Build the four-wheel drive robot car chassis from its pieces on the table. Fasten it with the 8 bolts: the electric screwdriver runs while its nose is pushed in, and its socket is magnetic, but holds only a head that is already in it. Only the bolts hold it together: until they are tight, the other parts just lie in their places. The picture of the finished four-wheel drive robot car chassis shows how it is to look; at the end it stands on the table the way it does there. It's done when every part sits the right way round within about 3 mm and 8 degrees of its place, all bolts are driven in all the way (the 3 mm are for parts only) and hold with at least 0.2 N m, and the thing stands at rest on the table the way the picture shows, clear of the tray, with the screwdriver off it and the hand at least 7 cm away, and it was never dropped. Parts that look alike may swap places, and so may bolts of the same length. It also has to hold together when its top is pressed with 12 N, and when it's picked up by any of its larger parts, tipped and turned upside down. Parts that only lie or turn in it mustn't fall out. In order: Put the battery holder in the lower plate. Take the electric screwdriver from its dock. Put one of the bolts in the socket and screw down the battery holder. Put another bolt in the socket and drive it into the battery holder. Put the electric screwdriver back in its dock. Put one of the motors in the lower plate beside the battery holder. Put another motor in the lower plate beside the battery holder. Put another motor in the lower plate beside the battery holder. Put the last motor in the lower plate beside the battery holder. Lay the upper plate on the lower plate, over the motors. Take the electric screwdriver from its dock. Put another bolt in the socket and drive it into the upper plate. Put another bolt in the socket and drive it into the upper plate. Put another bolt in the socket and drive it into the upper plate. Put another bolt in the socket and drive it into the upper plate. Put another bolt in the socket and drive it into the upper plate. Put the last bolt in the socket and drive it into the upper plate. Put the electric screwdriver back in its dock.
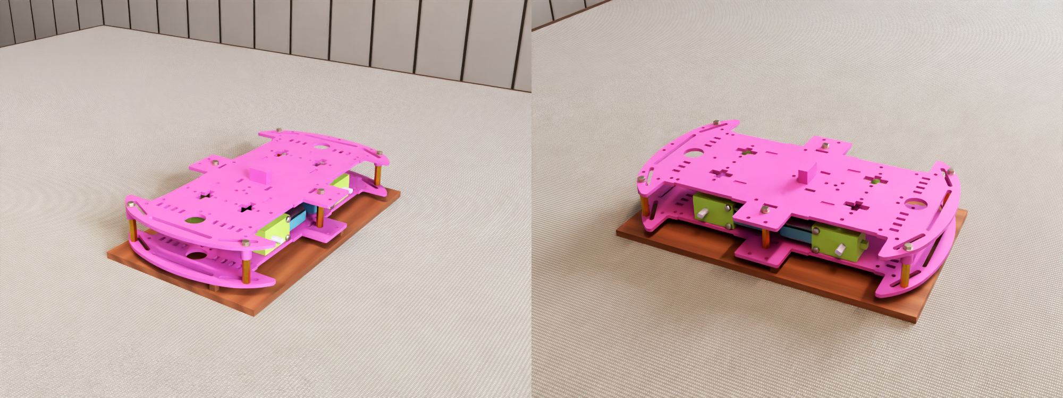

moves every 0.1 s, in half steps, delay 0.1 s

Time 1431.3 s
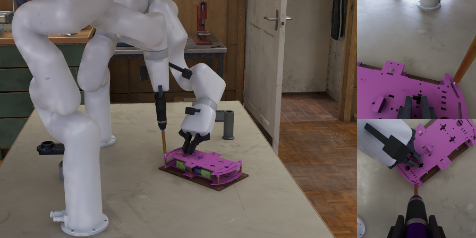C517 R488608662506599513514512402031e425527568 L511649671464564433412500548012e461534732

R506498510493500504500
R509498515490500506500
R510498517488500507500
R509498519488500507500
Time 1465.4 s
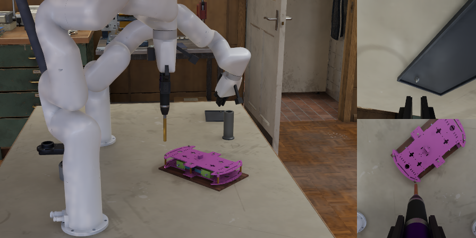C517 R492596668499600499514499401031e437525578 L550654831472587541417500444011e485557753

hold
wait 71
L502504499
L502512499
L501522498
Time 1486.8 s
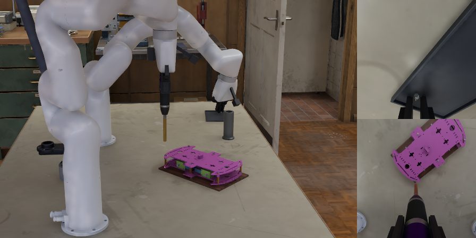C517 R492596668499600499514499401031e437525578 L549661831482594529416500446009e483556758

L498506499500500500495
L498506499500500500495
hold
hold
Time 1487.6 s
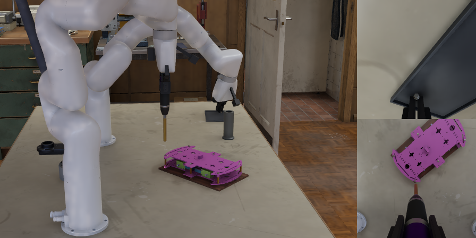C517 R492596668499600499514499401031e437525578 L549661831482594529416500446002e483556758

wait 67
R501498502 L501500498
R511498507500506500500 L499490498
R526496513500512500500 L499470496
R546496520500520500500 L502444492498502501500
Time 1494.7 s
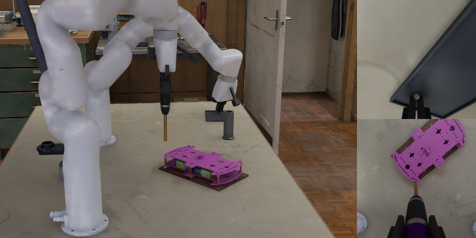C517 R494596670499600499509499400031e440525579 L549659830482594529416500446002e482555757

R565496529502528501500 L501428480493504502500
R573498536502532501500 L501420465488506505500
R581496540501534498500 L500418454486508507500
R581494538501536498500 L499418450483508508500
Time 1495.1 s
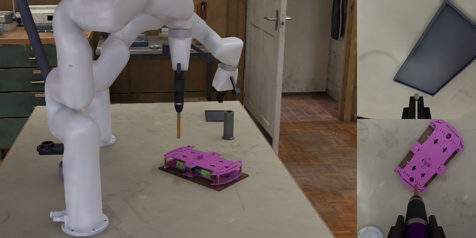C517 R508595676498600500489499401031e453528588 L549644824481595524414495450002e476547755

R582496534500536500500 L496422445481508508500
R582494534500534500500 L494434430477512508500
R576494534500532500500 L491448417473514509500
R562492531502526499500 L491460407471516509500
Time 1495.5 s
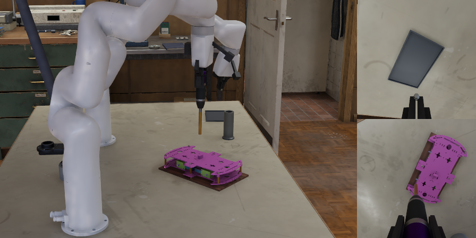C517 R526595684498600500463499407031e468535598 L548629811477597512410484459002e471542753

R548496521502520499500 L494466405471516509500
R535496515501514498500 L492476403469516508500
R520498509500508500500 L493486401465516505500
R507498506 L494488403465516505500
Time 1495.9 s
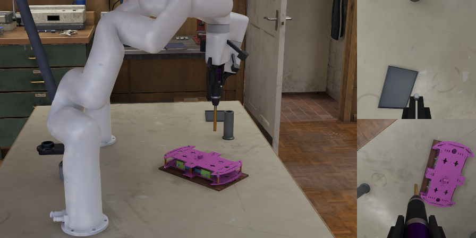C517 R536594688498600500450499413031e473541603 L546622787472596491407471478002e468540751

L495492401465518505500
R500498500 L495496400466518503500
L495498401467516502500
L494500399465514499500
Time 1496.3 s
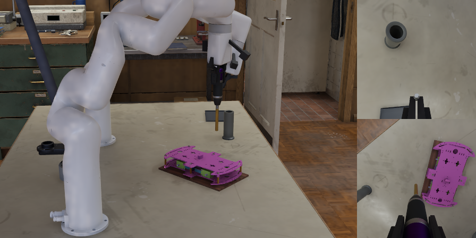C517 R536594688498600500450499413031e473541603 L545621769468591474406466496002e468539750

L495502401466514497500
L496506404464514497500
L495510400464514497500e504502491
L494512405466512495500
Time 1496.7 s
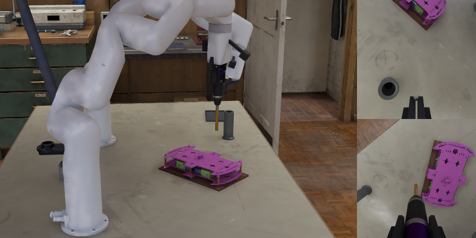C517 R536594688498600501450500413031e473541603 L544622744466581453406470517002e468539749

L496510406467512493500
L493518407467510493500
L495526408467510491500
L494536412468510489500
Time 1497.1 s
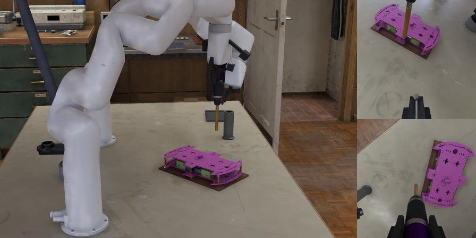C517 R536594688498600501450500413031e473541603 L543625726465571439407480530002e469539748

L494546420470508490500
L495564433475504493500
L495574439479504494500
L491570442483504493500
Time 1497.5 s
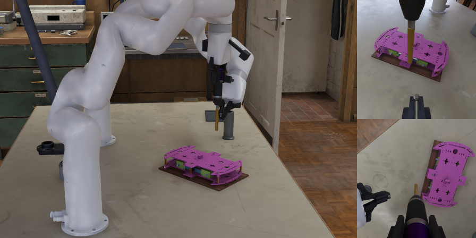C517 R536594688498600501450500413031e473541603 L542637709465559427408493539002e475544748

L488558443487502494500
L483544446493500496500
L481530454497500497500
L486514465
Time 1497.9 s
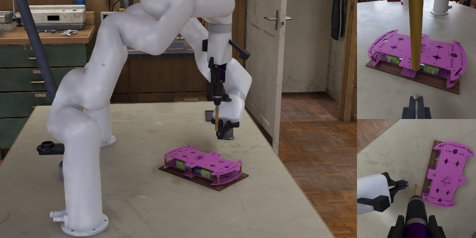C517 R536594688498600501450500413031e473541603 L539648696465554423409499541002e478547747

L490506483500498500500
L496502493
L499500498
hold
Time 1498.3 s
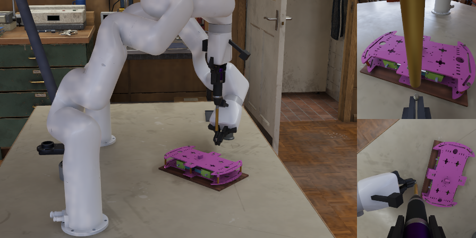C517 R536594688498600501450500413031e473541603 L537650693466554423409500541002e478547746

hold
hold
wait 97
R500500500500502500500
R499510502
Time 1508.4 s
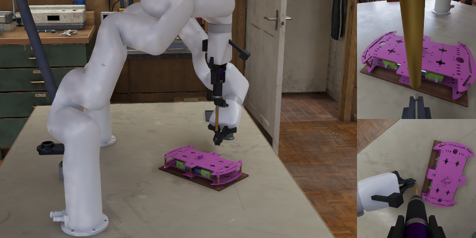C517 R536594688498600501450500414031e473541603 L537650693466554423409500540002e478547746

R498520501500502500500
R498526501500504500500
R500526500
R501518498
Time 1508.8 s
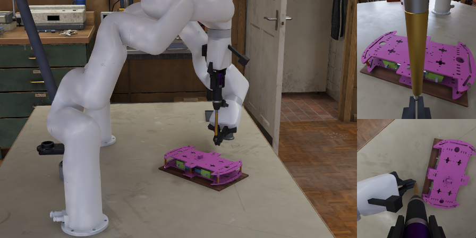C517 R536600689498600500448499415031e473540603 L537650693466554423409500540002e478547746

R500510500 L500498500
R500502500
R498504499500498500500
R500502500500488500500
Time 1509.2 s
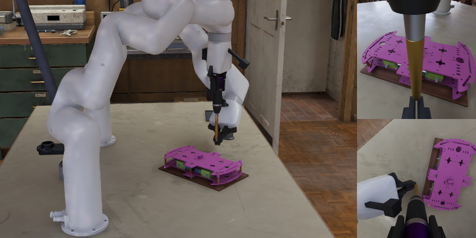C517 R536602688498600501448500414031e473540603 L537649693466554423409500540002e478546746

R502498501500478500500e511506499
R499498502500492500500
R499500502500514500500
R498500499500530500500
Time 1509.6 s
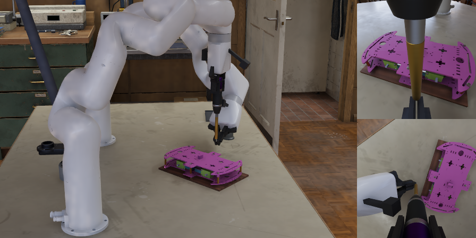C517 R536602689498600500448499414031e474541602 L537649693466554423409500540002e477546746

R498500499500532500500
R499498498500512500500
R501498498500488500500
R502498499500472500500
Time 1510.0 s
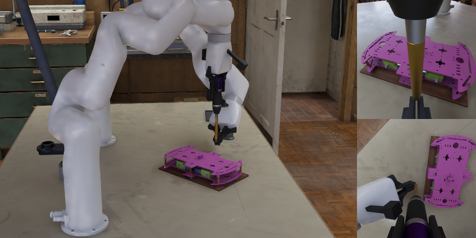C517 R536602688499600501444500417031e473540602 L537649693466554423409500540002e477546746

R502498499499468502500
R500500500500490500500
R500500500500516500500
R499500502498516499500 L500500500
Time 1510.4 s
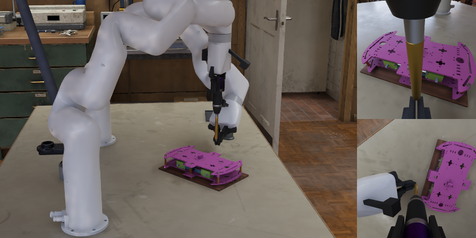C517 R536602688498600501448500414031e474540602 L537649693466554423409500540002e477546746

R500500500
hold
hold
hold
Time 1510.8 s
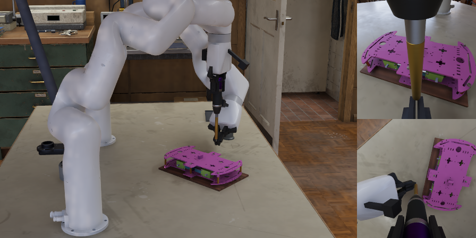C517 R536602688498600500448499415031e474540602 L537649692466554423409500540002e478546746

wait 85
L500500500500500500506
hold
hold
hold
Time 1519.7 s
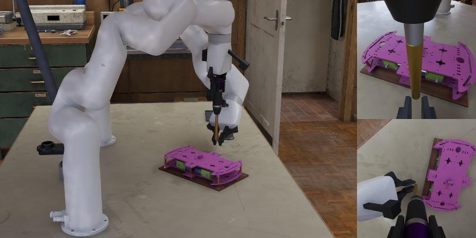C517 R536602688498600500448499415031e474540603 L537649692466554423409500540012e477546746

R499492502
R500482500
R502472494502504501500
R509466473503512497500
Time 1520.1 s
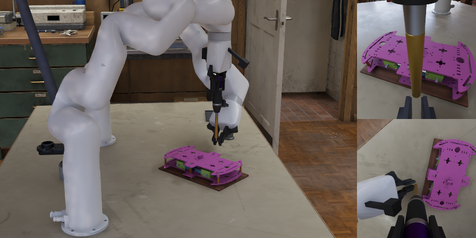C517 R536599688498600500447499415031e473540602 L537649692466554423409500540012e478546746

R520466449503520495500 L501500502
R523480429506526493500 L507500512
R523496413506532493500 L510494517
R523498407508534494500 L506472502507500496500
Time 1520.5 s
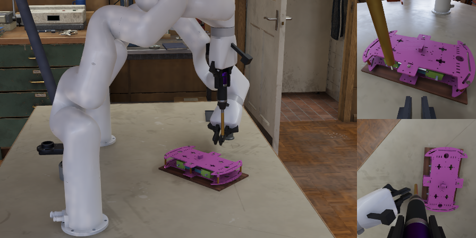C517 R540595674503600504432505427031e466533592 L538649695466554423408500540012e478547747

R524498403508534494500 L502448476514502493500
R523500405508534494500 L495434449519502491500
R523506413507532496500 L481444437521500491500
R519520437507524496500 L482458421521502489500
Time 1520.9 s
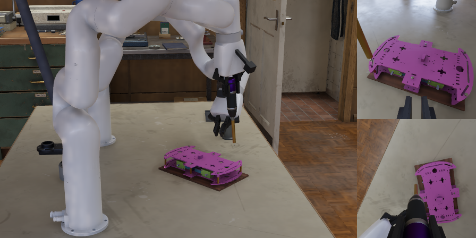C517 R546595653510599509416513447031e455527583 L537637686469565431409500541012e468538740

R512536462503514497500 L481482414525502490500
R504532486 L481516414525500490500
R503518497500502500500 L487536422521500489500
R502508501 L488550443517502492500
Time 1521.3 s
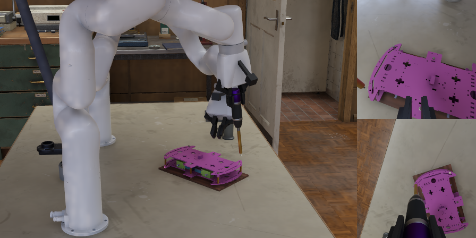C517 R547602648511599510413515453031e454527582 L533639667473578444409499542012e464536732

R499504502500500500500 L497546466510500492500
L498538483
L498524493502500499500
R500498500 L499512502
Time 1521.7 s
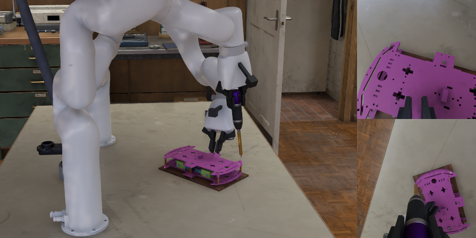C517 R547603648511599510413515454031e454527582 L533647663476582448409500542012e467538729

hold
L500502500
hold
hold
hold
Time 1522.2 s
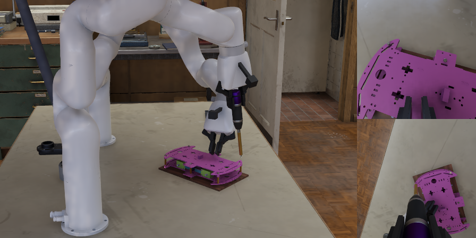C517 R548603648511599510413515453031e454527582 L533647662476582448409500542012e467538729

hold
hold
hold
hold
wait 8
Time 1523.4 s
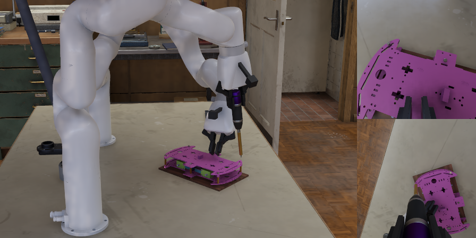C517 R548603648511599510413515453031e454527582 L533647662476582448409500542012e467538729

hold
hold
hold
hold
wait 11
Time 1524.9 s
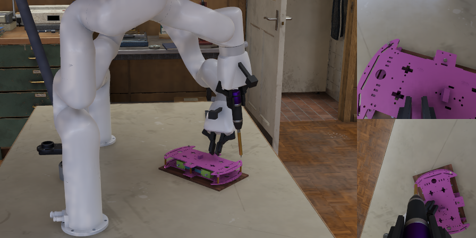C517 R548603648511599510413515453031e454527582 L533647662476582448409500542012e467538729

hold
hold
hold
hold
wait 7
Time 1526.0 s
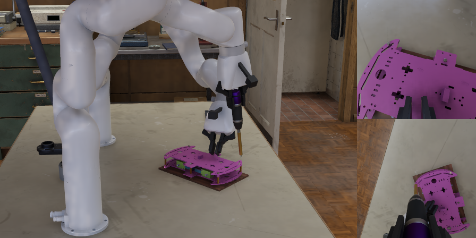C517 R548603648511599510413515453031e454527582 L533647662476582448409500542012e467538729

hold
hold
hold
hold
hold
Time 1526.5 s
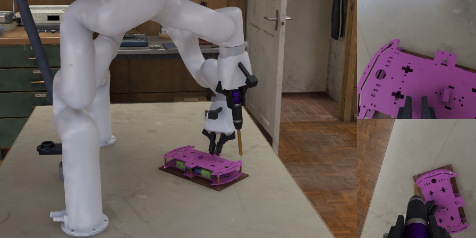C517 R548603648511599510413515453031e454527582 L533647662476582448409500542012e467538729

hold
hold
hold
hold
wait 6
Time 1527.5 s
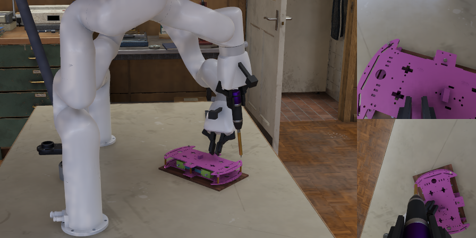C517 R548603648511599510413515453031e454527582 L533647662476582448409500542012e467538729

hold
hold
hold
hold
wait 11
